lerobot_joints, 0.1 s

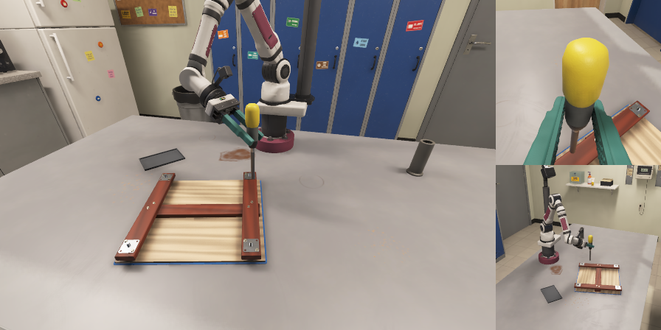R joints 33 28 122 43 82 7, 361 16 192, 34 80 -49, 92 -38 1, 29. Camera 867 158 434, -81 -26 -52, -29 96 -2
{"j1.pos": 32.6, "j2.pos": 28.1, "j3.pos": 122.4, "j4.pos": 43.2, "j5.pos": 81.9, "j6.pos": 7.3, "grip.pos": 37}

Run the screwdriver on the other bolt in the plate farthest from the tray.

{"j1.pos": 35.3, "j2.pos": 28.7, "j3.pos": 123.1, "j4.pos": 35.3, "j5.pos": 85.9, "j6.pos": 3.3, "grip.pos": 0}
